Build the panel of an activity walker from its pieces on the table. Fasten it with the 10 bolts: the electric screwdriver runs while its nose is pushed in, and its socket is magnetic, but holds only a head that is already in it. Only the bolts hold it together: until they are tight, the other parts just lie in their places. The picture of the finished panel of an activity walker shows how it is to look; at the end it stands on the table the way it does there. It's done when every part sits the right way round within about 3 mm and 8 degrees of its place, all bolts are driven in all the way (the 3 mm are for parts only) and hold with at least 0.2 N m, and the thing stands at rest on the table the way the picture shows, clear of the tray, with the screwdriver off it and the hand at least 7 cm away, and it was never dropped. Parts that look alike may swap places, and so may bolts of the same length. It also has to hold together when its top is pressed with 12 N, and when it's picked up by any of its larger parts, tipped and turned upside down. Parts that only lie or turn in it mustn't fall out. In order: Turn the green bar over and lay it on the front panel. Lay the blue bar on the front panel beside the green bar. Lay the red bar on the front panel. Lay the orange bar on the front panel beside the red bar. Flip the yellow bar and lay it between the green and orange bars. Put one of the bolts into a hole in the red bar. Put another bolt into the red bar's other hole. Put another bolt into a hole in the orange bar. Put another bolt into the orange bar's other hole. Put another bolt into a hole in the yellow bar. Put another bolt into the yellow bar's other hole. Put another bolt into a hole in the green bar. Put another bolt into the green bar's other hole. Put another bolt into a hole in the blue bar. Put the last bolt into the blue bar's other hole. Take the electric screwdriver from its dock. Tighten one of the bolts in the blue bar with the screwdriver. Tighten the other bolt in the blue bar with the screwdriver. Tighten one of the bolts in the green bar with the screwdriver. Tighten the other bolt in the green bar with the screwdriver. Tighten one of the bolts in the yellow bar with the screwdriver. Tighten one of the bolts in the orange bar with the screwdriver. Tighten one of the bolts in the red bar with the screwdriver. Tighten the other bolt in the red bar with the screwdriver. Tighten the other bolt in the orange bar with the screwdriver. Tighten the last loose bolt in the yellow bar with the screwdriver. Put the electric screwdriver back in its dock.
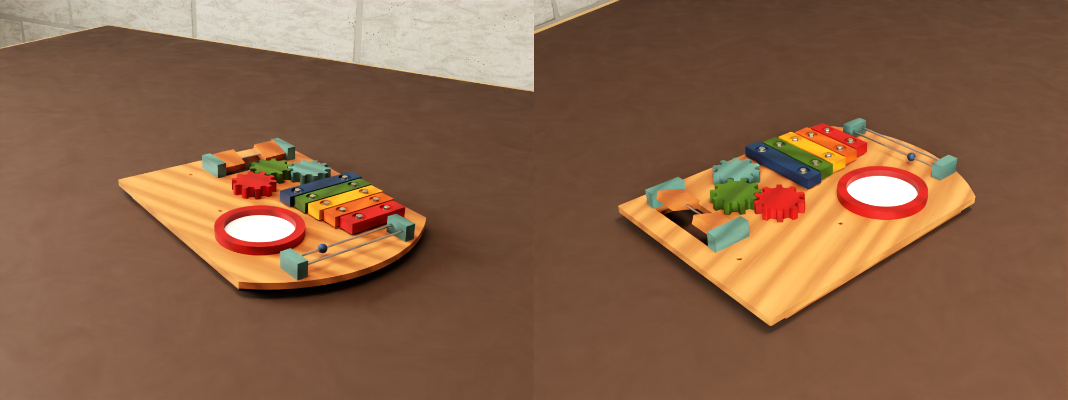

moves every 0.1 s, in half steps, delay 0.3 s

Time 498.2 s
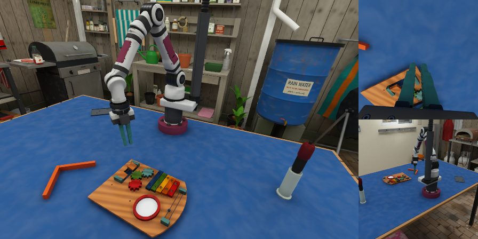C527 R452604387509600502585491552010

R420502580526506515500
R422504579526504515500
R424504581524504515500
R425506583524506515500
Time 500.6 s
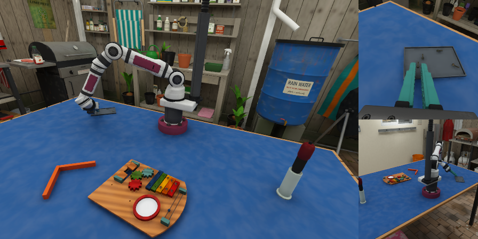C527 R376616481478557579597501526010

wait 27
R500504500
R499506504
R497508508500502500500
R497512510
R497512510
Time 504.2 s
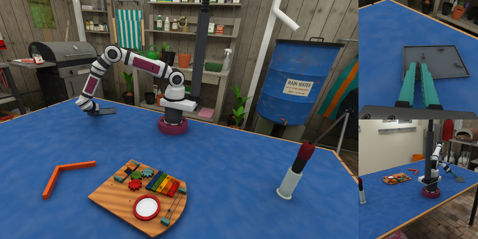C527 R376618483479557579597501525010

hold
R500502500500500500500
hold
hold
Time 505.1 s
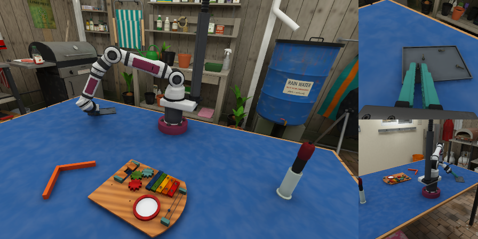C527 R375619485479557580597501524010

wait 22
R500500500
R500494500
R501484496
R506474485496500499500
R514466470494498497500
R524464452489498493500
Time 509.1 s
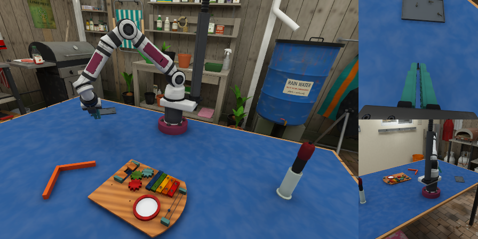C527 R400606439487584552594494533006

R566494410478496487500
R567496412478496485500
R569496414476496485500
R571496414474496487500
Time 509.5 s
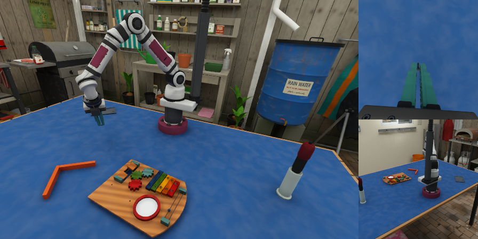C527 R413604419492593537592493538006

R573496413476496487500
R573498415476496485500
R575500417476496485500
R577500417474496487500
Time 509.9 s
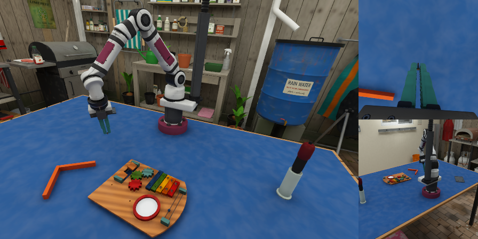C527 R428603400499598522590492542006

R578498419474496487500
R580498420476496485500
R580500422476494485500
R583502424474494485500
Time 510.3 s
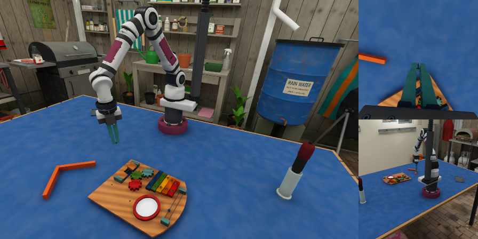C527 R444603383507600505588491546006

R583502426474496487500
R585500428476496487500
R583502430476496485500
R578506433476496485500
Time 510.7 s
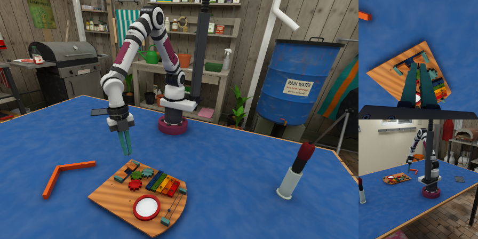C527 R461602366516598489586492551006

R567512442478496489500
R551520457483496492500
R532526471487498494500
R516526486
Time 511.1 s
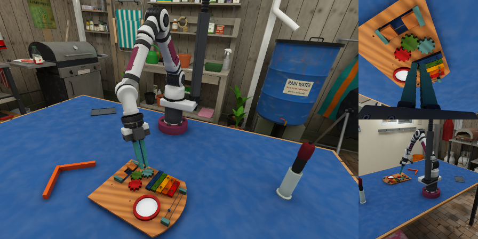C527 R479603351525593474583493555006

R507524495
R504516497
hold
R500502500
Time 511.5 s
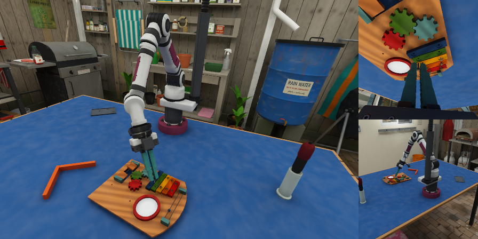C527 R486609345529589466582495557006

hold
hold
hold
hold
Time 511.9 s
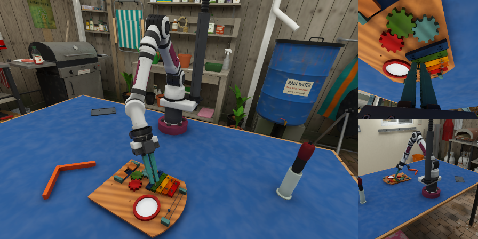C527 R487611344529589466582495557006

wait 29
R500504500
R500506500
R500506500
R500508500
R502508500
hold
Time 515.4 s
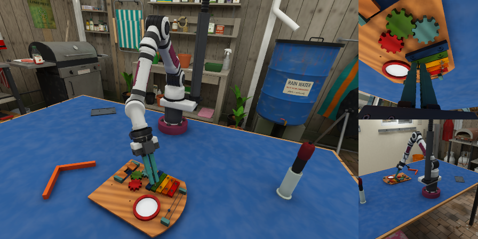C527 R487611344529589466582495557006

R500502500
hold
hold
hold
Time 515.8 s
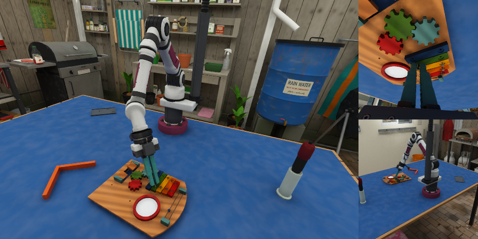C527 R487613344529589466582495557006

hold
R500502500
R500504500
hold
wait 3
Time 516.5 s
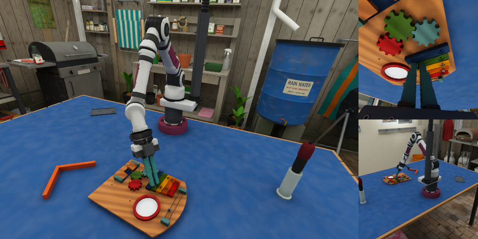C527 R487613344529589466582495557006

hold
R500500500500500500509
hold
R500500500500500500514
R500500500500500500504
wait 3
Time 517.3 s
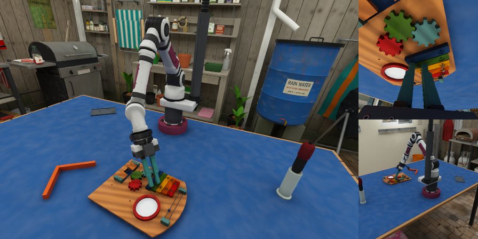C527 R487613344529589466582495557020

hold
hold
hold
hold
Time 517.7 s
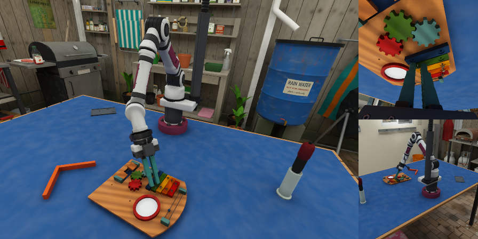C527 R487613344529589466582495557010

hold
hold
hold
hold
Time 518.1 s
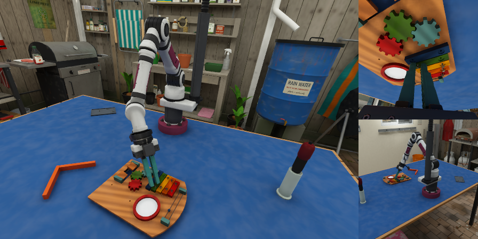C527 R487613344529589466582495557010

hold
hold
hold
hold
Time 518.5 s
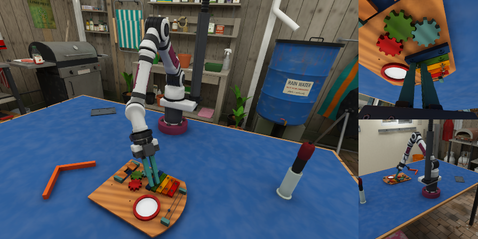C527 R487613344529589466582495557010

hold
hold
hold
hold
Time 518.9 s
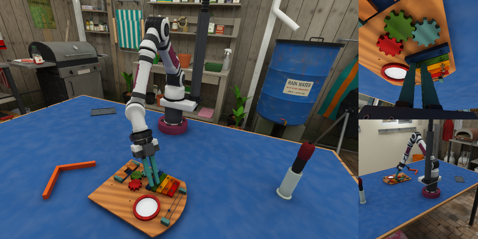C527 R487613344529589466582495557010

hold
hold
hold
hold
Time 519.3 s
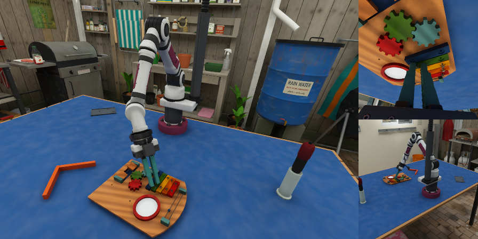C527 R487613344529589466582495557010

hold
hold
hold
hold
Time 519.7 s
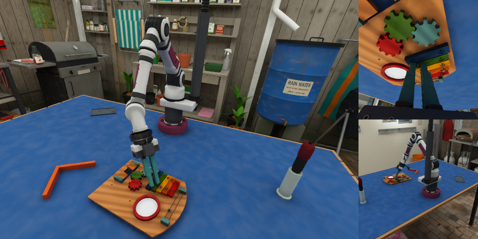C527 R487613344529589466582495557010

hold
hold
hold
hold
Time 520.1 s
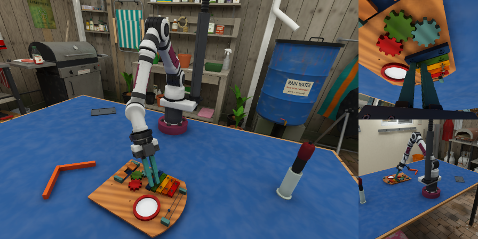C527 R487613344529589466582495557010

hold
hold
hold
hold
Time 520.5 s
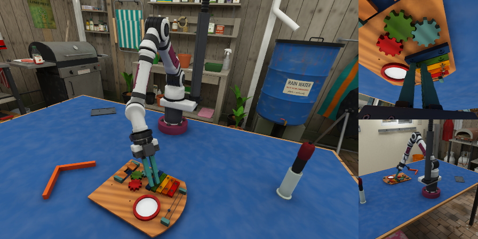C527 R487613344529589466582495557010

hold
hold
hold
hold
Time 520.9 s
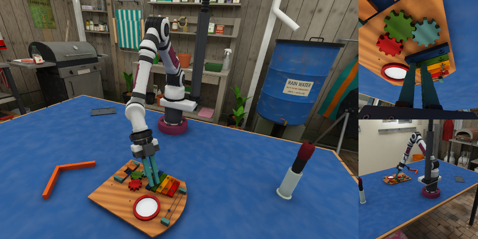C527 R487613344529589466582495557010

hold
hold
hold
hold
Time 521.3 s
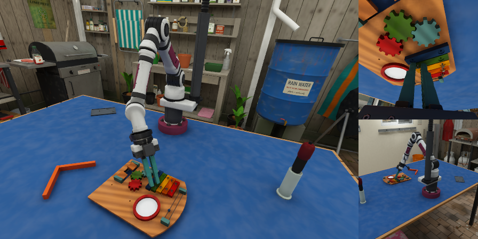C527 R487613344529589466582495557010

hold
hold
hold
hold
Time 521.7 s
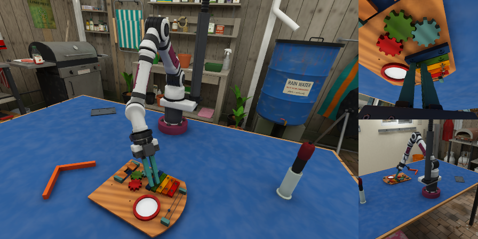C527 R487613344529589466582495557010

hold
hold
hold
hold
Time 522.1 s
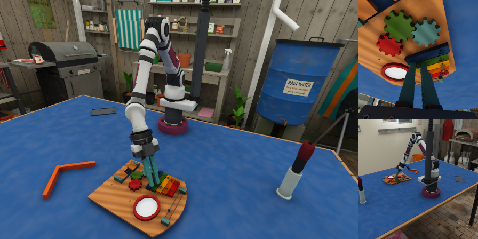C527 R487613344529589466582495557010

hold
hold
hold
hold
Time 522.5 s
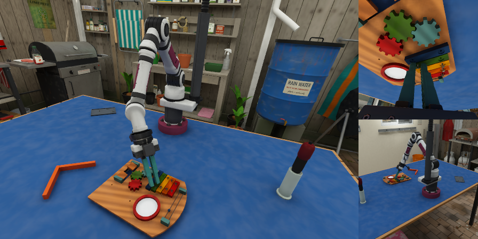C527 R487613344529589466582495557010

hold
hold
hold
hold
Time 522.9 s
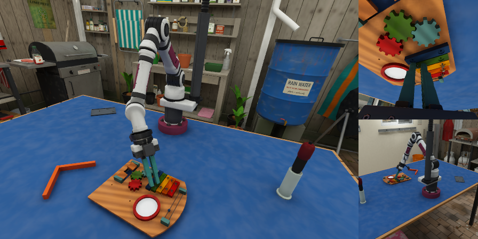C527 R487613344529589466582495557010

hold
hold
hold
hold
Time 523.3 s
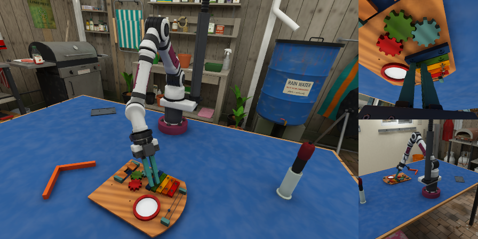C527 R487613344529589466582495557010

hold
hold
hold
R500498500
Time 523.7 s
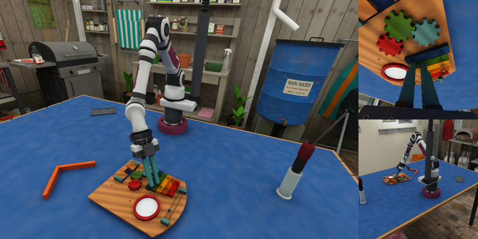C527 R487613344529589466582495557010

R500494500
R495484505
R487474512502500502500
R475470524506500503500
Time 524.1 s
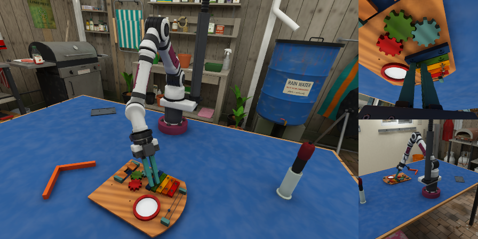C527 R487613344529589466582495557010

R456470536511502505500
R440476549517502508500
R427486560522504511500
R421494569522504513500
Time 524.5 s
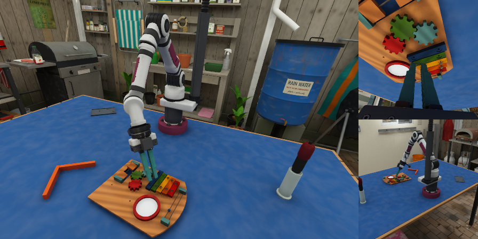C527 R484608347528590467582495556010

R419498572524504513500
R419498574524504513500
R421498575524504513500
R422498579524504513500
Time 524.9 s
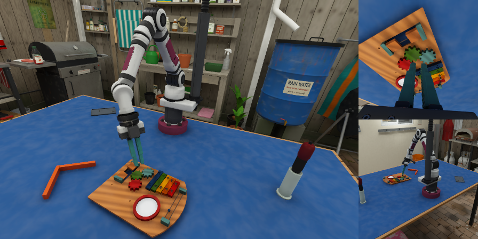C527 R469604359521595479584493554010

R424498579526504513500
R426500581526504513500
R426500583524504515500
R426500583524504515500
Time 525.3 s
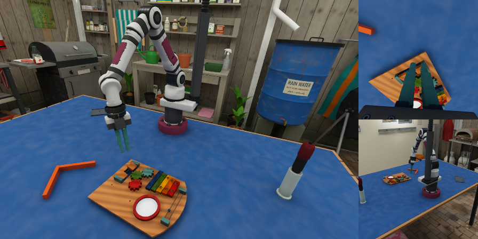C527 R452604376513599494586492550010

R429502584524502513500
R429502586524502513500
R431502584524504513500
R431504584524504513500
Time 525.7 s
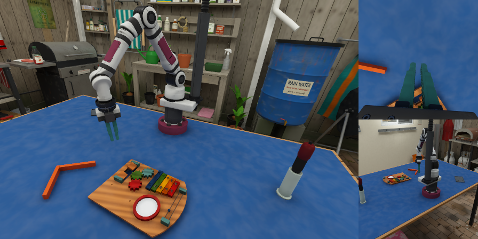C527 R437603393504599510589492546010

R433506586524504513500
R435504588524504515500
R437504587524502515500
R439504589524502513500
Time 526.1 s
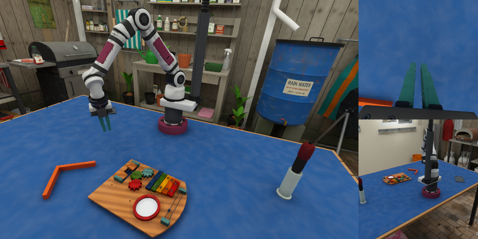C527 R422604411497597526590491542010

R440504591524504513500
R442506593524504513500
R444506592524502513500
R446508592524502513500
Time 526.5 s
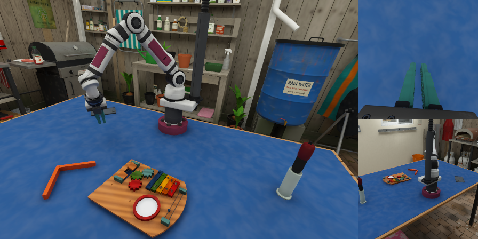C527 R408605430490591541592493538010

R448508592522502513500
R450510592522502513500
R450512594524504515500
R450512596524504515500
